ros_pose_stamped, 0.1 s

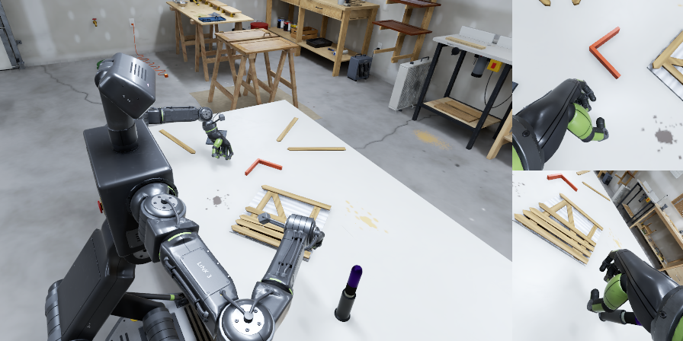R 400 -287 172, 0 0 -100, 82 57 0, 25, tips 16 19 106, 16 75 107, 6 44 74, -10 40 66, -22 40 59. L 454 393 59, -33 -60 -73, -86 -11 49, 23, tips 17 -21 106, 17 -74 107, 6 -43 74, -10 -40 66, -21 -39 60. Base. Camera -56 -788 942, 41 70 -59, 88 -48 4
right_pose: {position: {x: 0.3999, y: -0.2870, z: 0.1721}, orientation: {x: -0.462, y: -0.887, z: 0.000, w: 0.001}}
right_gripper: {position: 0.0249}
right_thumb: {thumb_x: 0.0158, thumb_y: 0.0193, thumb_z: 0.1062}
right_index: {index_x: 0.0163, index_y: 0.0750, index_z: 0.1074}
right_middle: {middle_x: 0.0062, middle_y: 0.0435, middle_z: 0.0739}
right_ring: {ring_x: -0.0099, ring_y: 0.0404, ring_z: 0.0655}
right_little: {little_x: -0.0217, little_y: 0.0395, little_z: 0.0594}
left_pose: {position: {x: 0.4535, y: 0.3932, z: 0.0593}, orientation: {x: 0.745, y: -0.556, z: 0.049, w: 0.365}}
left_gripper: {position: 0.0228}
left_thumb: {thumb_x: 0.0169, thumb_y: -0.0205, thumb_z: 0.1061}
left_index: {index_x: 0.0170, index_y: -0.0735, index_z: 0.1072}
left_middle: {middle_x: 0.0062, middle_y: -0.0433, middle_z: 0.0738}
left_ring: {ring_x: -0.0100, ring_y: -0.0404, ring_z: 0.0659}
left_little: {little_x: -0.0208, little_y: -0.0391, little_z: 0.0595}
base: {forward: 0.0000, left: 0.0000, turn_left: 0.000}

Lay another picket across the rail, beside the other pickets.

right_pose: {position: {x: 0.3999, y: -0.2869, z: 0.1720}, orientation: {x: -0.462, y: -0.887, z: 0.000, w: 0.001}}
right_gripper: {position: 0.0248}
right_thumb: {thumb_x: 0.0159, thumb_y: 0.0195, thumb_z: 0.1063}
right_index: {index_x: 0.0158, index_y: 0.0752, index_z: 0.1073}
right_middle: {middle_x: 0.0062, middle_y: 0.0437, middle_z: 0.0737}
right_ring: {ring_x: -0.0099, ring_y: 0.0403, ring_z: 0.0652}
right_little: {little_x: -0.0216, little_y: 0.0395, little_z: 0.0595}
left_pose: {position: {x: 0.4400, y: 0.4439, z: 0.0534}, orientation: {x: 0.733, y: -0.589, z: 0.081, w: 0.330}}
left_thumb: {thumb_x: 0.0168, thumb_y: -0.0205, thumb_z: 0.1061}
left_middle: {middle_x: 0.0063, middle_y: -0.0434, middle_z: 0.0735}
left_ring: {ring_x: -0.0101, ring_y: -0.0405, ring_z: 0.0658}
left_little: {little_x: -0.0210, little_y: -0.0395, little_z: 0.0590}
base: {forward: 0.0000, left: -0.0002, turn_left: 0.000}
